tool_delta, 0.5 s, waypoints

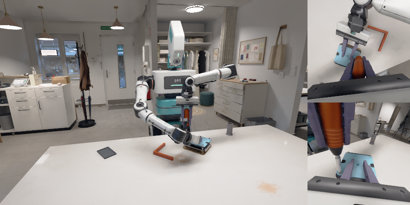R 264 470 944, 55 44 71, 79 0 -61, 35. L 195 365 949, 0 100 0, -99 0 14, 31. Base. Camera 535, -1 24 97, 100 2 0

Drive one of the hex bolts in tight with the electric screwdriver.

R492499503500498501500 L502500504500500500490 B500500500
